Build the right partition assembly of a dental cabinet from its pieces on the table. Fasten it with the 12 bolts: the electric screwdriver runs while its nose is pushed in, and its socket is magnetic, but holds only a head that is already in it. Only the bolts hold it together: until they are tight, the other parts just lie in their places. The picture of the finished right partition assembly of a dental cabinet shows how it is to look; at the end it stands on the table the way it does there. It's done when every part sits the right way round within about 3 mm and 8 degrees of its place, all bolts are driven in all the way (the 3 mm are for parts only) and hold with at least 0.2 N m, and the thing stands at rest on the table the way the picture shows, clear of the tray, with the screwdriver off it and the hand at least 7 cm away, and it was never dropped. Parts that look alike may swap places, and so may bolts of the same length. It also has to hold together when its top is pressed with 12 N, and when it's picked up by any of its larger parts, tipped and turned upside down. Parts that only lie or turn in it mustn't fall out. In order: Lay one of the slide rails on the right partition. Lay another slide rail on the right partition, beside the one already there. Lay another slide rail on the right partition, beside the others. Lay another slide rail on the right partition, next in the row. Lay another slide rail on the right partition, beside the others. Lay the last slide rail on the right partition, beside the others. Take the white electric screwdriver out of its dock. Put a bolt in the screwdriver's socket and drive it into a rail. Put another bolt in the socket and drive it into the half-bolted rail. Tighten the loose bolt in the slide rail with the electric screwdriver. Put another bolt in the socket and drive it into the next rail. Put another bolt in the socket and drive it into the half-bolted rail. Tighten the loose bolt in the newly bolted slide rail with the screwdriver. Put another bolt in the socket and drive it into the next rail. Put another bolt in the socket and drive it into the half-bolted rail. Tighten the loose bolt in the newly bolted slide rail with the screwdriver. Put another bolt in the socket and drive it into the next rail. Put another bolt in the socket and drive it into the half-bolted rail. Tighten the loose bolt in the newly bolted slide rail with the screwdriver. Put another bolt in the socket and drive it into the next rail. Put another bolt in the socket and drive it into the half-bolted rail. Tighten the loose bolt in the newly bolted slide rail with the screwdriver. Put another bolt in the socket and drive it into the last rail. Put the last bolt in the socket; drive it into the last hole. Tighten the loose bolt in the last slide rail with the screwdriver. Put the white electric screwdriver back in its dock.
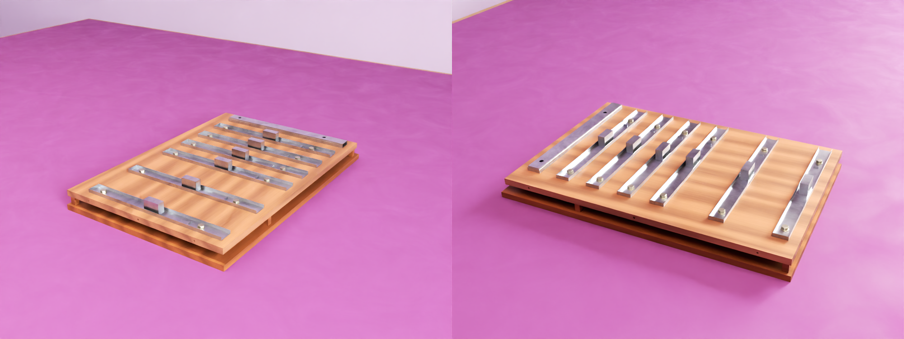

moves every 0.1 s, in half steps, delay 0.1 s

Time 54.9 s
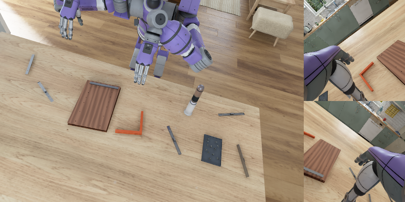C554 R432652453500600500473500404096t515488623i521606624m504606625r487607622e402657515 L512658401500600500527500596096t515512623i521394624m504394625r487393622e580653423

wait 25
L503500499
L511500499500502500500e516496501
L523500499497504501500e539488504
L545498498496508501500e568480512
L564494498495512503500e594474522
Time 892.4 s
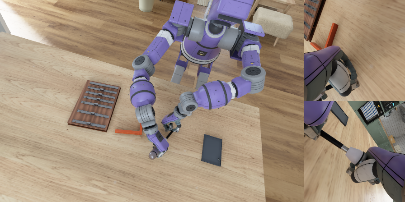C554 R537721331486593466585494448000t535564602i520538568m506537567r491534562e517680431 L559723363526586457584457466000t518459606i519447608m507455562r490457555e632645391

R500498500 L512506515515514526500r500500501
L515506513523526545500t499497498m500500502
L515508511528534562500r500500502
L515508507527536570500i500502499m500501502
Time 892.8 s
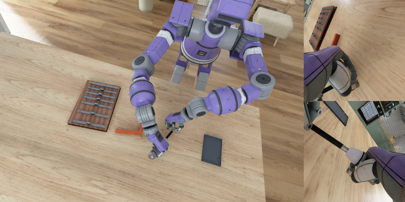C554 R537721331486593466585494448000t535564602i520538568m506537567r491534562e516680431 L560724367493595468584488448000t518459606i520447608m506455564r490457556e650657388

L512504502518524554500t500497498r500501501e571594515
L507502498508510526500r500501501
hold
Lm500500501
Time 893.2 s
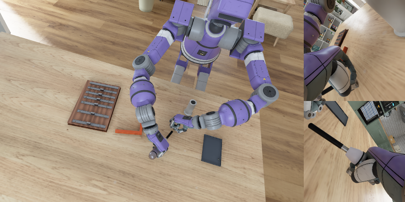C554 R537721331486593466585494448000t535564602i520538568m506537567r491534562e517679431 L561725367467592478578513439000t517459606i519447608m507456565r490458558e659669390

hold
Lt501497498
L497496497496498499500t501494497i501505497m500500499
L492494493493496496500m500499498r500499499
L489490490489494494500r500499498
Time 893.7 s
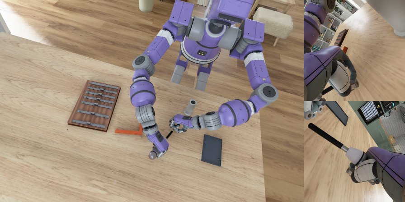C554 R537721331486593466585494448000t535564602i520538568m506537567r491534562e517679431 L560724366468592476579511439000t517459606i519447608m507456565r490458558e658668390

L489490490489494494500m500499498
Ri500508489 L494494494
hold
L500498500498500499500
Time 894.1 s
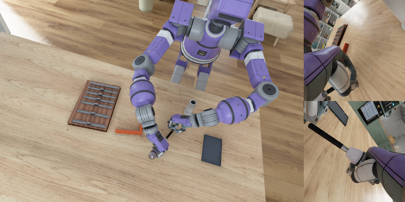C554 R537721331486593466585494448000t535564602i520538568m505537567r491534562e517679431 L559723364472591470581506441000t517459606i519447608m507455563r490457556e656665389

hold
hold
Ri501508488
Rr499508492
hold
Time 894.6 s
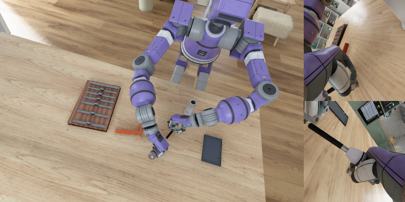C554 R537721331486593466585494448000t535564602i520538568m505537567r491533562e517679431 L558723364472591470581505441000t517459606i519447608m507455563r490457556e656665389

hold
hold
Rm500507492 Lt502494497
Ri502508489
hold
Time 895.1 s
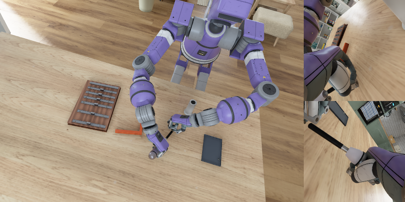C554 R537721331486593466585494448000t535564602i520538568m505537567r490533561e517679431 L559723364472591470581505441000t518459606i519447608m507455563r490457556e656665389

Rr499508493
hold
hold
Ri501508489
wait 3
Rr500509493
hold
hold
L500500500501502509500t501493496i501507496
L503500499502510532500t502490494i502510494
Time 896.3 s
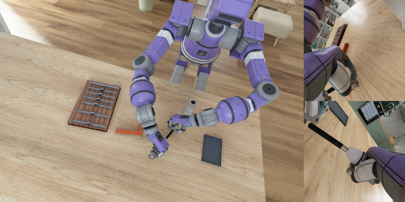C554 R537721331486593466585494448000t535564602i520538568m506537567r491533562e517679431 L558723364470591470580507441000t518459606i519447608m507455563r490457556e657666389

L506500496501516553500
L507500492503516566500e537614540
L503500491505512563500
L501500492505506542500t502489493
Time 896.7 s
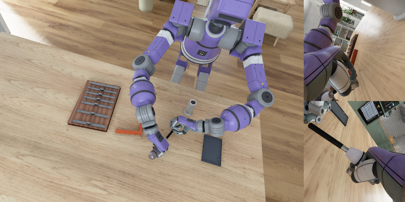C554 R537721331486593466585494448000t535564602i520538568m506537567r491533562e517680431 L558722363430568478562542433000t518459606i519448608m507455563r490457556e664687396

L497498495504504518500
L496498494t501492496i501507496
L497498495t501496498i501504498m500501502r500501501
L497498497503502499500i501503498m500501504r500501503
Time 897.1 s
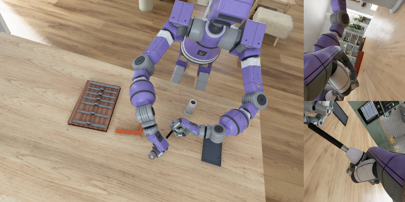C554 R537720331486593466585494448000t535564602i520538568m506537567r491534562e517679431 L557721362427565480559546433000t518459606i519448608m507455563r490457556e662690398

Rr499508493 L497498497506504494500m500501504r500501504
L497500497513508485500t500496498m500500504
Ri500508489 L497500497517512480500r500501502
L497498497520514477500m500500502
